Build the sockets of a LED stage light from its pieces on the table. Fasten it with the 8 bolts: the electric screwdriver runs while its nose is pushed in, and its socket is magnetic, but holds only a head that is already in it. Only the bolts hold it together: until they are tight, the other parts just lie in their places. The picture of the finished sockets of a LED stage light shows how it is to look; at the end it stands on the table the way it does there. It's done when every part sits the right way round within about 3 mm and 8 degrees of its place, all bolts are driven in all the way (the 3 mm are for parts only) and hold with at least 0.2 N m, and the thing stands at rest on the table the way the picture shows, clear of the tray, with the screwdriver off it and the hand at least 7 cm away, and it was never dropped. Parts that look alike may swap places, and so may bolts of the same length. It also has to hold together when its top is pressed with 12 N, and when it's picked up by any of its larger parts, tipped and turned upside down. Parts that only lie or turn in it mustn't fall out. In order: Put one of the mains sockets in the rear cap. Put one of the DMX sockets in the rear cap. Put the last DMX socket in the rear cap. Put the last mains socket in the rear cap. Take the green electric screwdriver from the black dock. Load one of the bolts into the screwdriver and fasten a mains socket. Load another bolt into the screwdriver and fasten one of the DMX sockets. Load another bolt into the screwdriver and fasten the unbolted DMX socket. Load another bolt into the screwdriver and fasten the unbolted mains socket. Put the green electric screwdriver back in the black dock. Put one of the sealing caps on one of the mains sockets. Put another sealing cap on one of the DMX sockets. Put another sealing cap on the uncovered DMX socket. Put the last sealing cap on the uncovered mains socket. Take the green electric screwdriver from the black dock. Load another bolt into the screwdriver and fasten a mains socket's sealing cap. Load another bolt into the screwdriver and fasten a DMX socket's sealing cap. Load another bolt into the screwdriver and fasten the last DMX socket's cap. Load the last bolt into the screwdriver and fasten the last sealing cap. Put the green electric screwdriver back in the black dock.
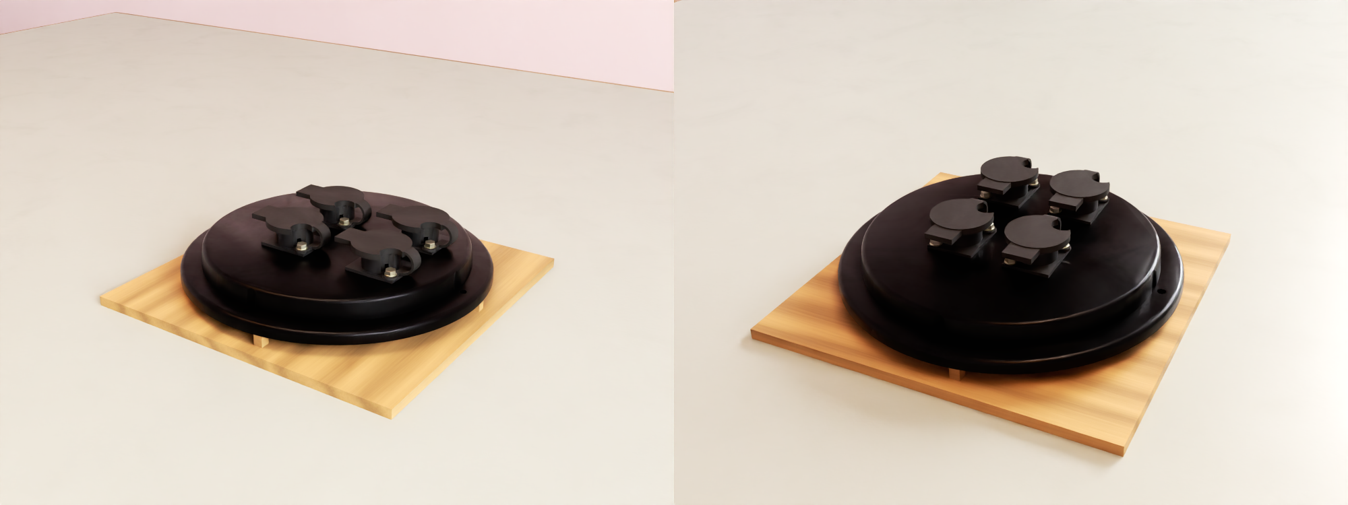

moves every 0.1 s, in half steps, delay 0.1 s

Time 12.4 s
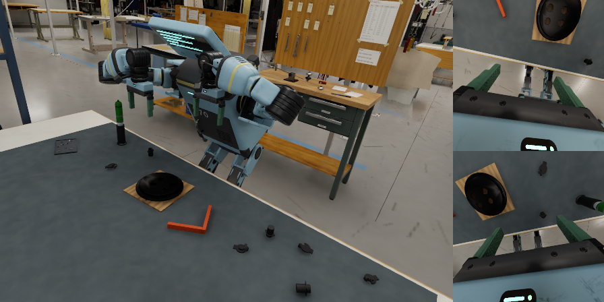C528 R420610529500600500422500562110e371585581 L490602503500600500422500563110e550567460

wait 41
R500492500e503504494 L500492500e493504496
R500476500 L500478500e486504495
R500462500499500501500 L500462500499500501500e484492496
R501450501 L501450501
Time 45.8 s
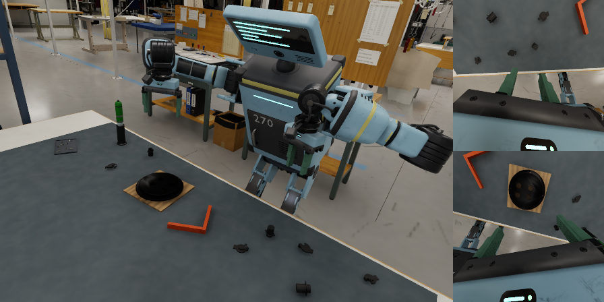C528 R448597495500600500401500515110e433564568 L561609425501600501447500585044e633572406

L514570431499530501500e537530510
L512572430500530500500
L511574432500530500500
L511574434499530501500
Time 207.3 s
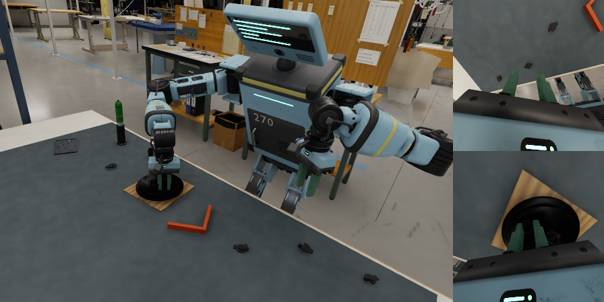C528 R453667476500600499401500483021e436594550 L561607406501600500464500593037e636572407

hold
hold
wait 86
R499504499500500500514
R499504499500500500508
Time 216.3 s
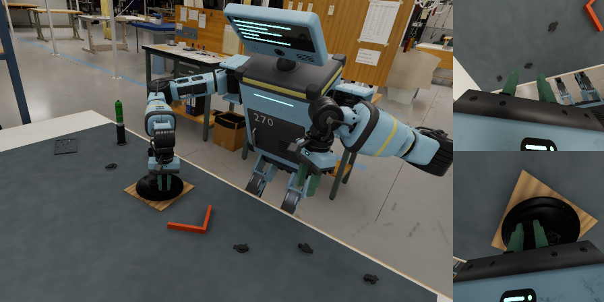C528 R453667476500600499401500483027e436594549 L561607406501600500464500593037e636572407

hold
hold
R500500500
R500496500
R501486501
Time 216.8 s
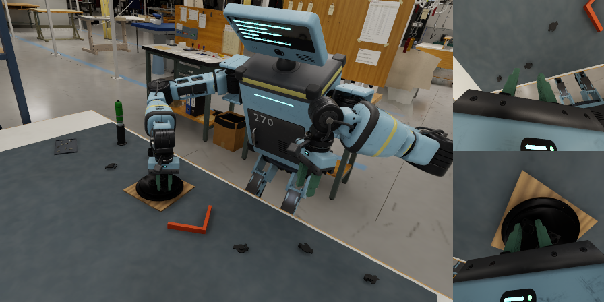C528 R453667476500600500401500483029e436594549 L561607406501600500464500593037e636572407

R500470503
R499454504
R499440507500502500500
R495428512500506500500e491462516
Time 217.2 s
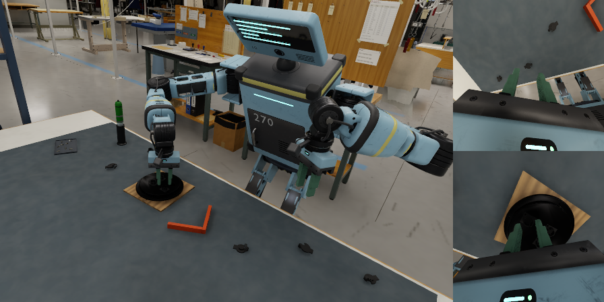C528 R453657477500600499401499483029e435590552 L561607406501600500464500593037e636572407

R494418519500510500500
R494414524501512499500
R493414529501514499500
R489416533501516499500
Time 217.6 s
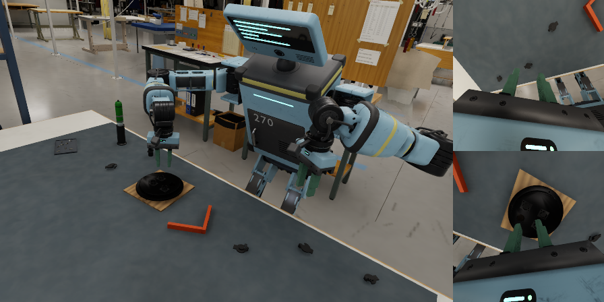C528 R452638482500600499400500493029e433581558 L561607406501600500464500593037e636572407

R489414536500518500500
R489414536501518501500e499460534
R493414534503516500500
R497424530501514499500
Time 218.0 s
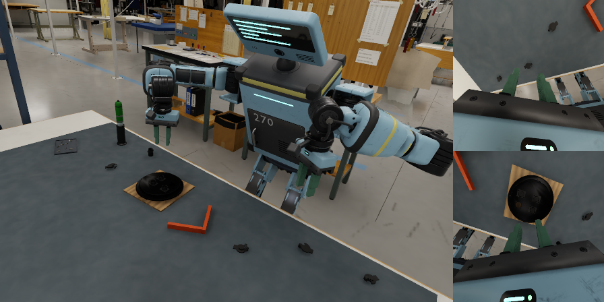C528 R449619490499600499400499506029e432573565 L561607406500600500464500593037e636571407

R498442526501514499500
R495456520500510500500
R495470514500506500500
R496482510
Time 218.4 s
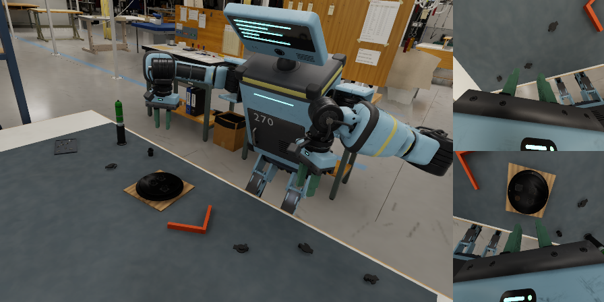C528 R449608495500600499401500514029e433570569 L561607406501600500464500593037e636571407

hold
hold
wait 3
B500498500
B500496500
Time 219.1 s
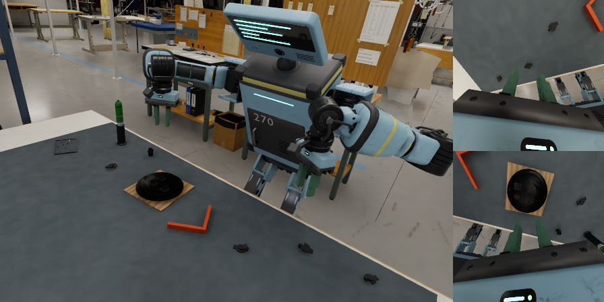C528 R448608495500600500401500514029e432570569 L561607406501600500464500593037e635571407

B500493500
B500490500
B500487500
B500484500
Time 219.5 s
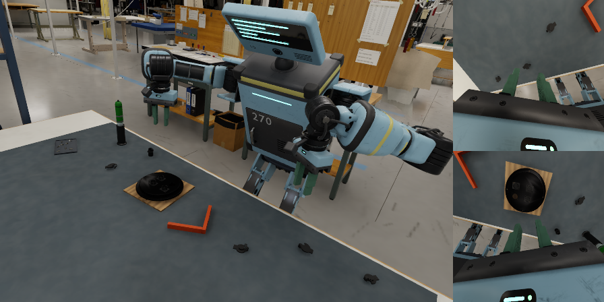C528 R446608497500600500401500514029e429570572 L558607408501600500464500593037e632571410

B500481500
B500478500
B500476500
B500474500
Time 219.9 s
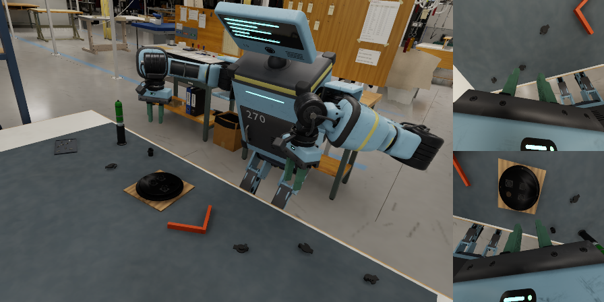C528 R439608503500600500401500514029e422570578 L552607413501600500464500593037e625571415

B500472500
B500470500
B500468500
B500467500
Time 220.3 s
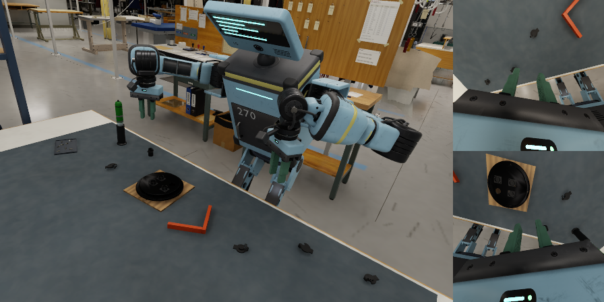C528 R429608511500600500401500514029e411570586 L541607421501600500464500593037e614571424

B500465500
B500464501
B500463501
B500462500
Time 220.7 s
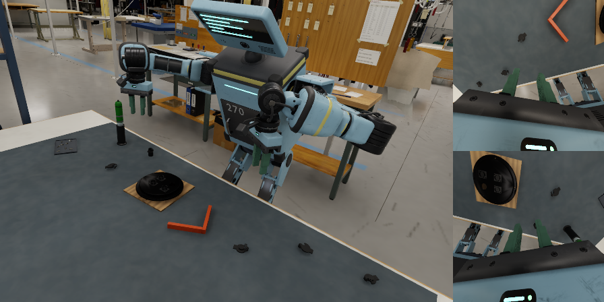C528 R416608520500600500401500514029e399570596 L529607431501600500464500593037e602571434

B500461500
B500461500
B500461500
B500462500
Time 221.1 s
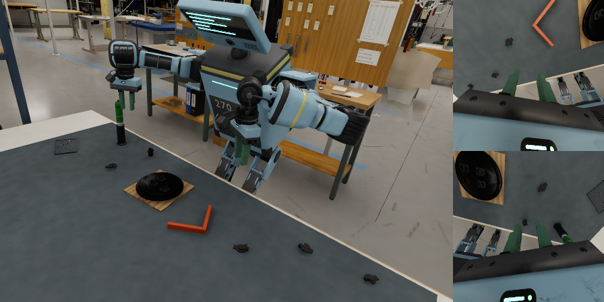C528 R403608531500600500401500514029e385570606 L516607442501600500464500593037e588571444

B500462500
B500463500
B500463500
B499464500
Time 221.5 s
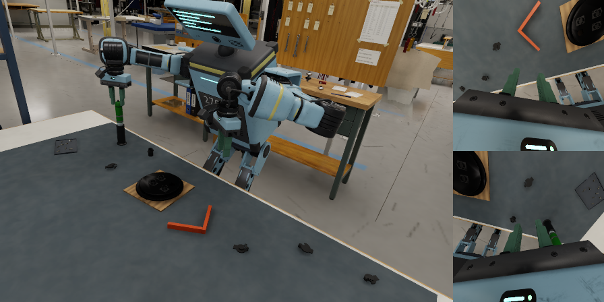C528 R390608542500600500401500514029e372570617 L503607452501600500464500593037e575571455

B499466500
B500467500
B500469500
B500471500
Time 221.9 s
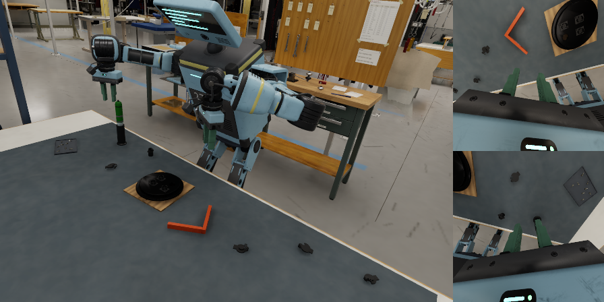C528 R378608551500600500401500514029e361570626 L491607462501600500464500593037e564571464

B500473500
B500475501
B500477501
B500480500
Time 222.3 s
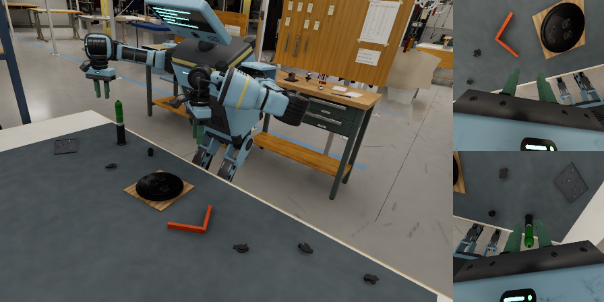C528 R369608558500600500401500514029e352570633 L482607469501600500464500593037e555571471

B500483499
B500486500
B500488500
B500491500
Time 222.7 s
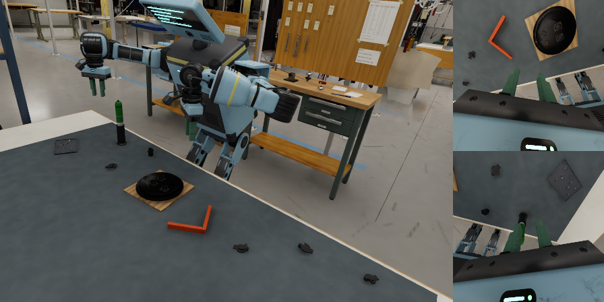C528 R363608563500600500401500514029e347570637 L476607474501600500464500593037e550571475

B500494500
hold
hold
hold
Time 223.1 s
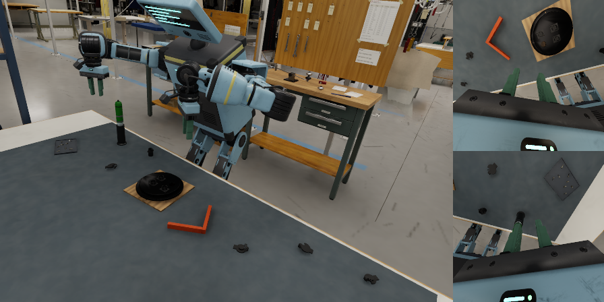C528 R361608564500600500401500514029e345570638 L474607475501600500464500593037e549571476

hold
hold
hold
hold
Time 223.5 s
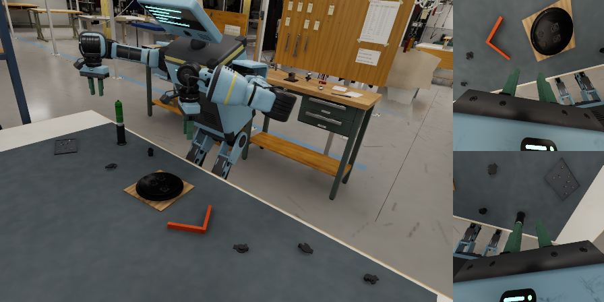C528 R361608564500600500401500514029e345570638 L474607475501600500464500593037e549571476

hold
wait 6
L499500501500500500507
L495504506500508500500
L488508513500516500500
